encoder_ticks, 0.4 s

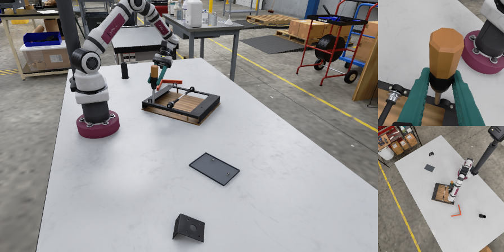R joints -29 45 92 -57 119 -61, 262 64 157, -53 -63 -56, -81 58 10, 30. Camera 53 -998 575, 29 81 -52, 94 -33 1
1716,2565,3093,1396,3396,1350,30

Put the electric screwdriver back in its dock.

1715,2561,3097,1397,3391,1358,1
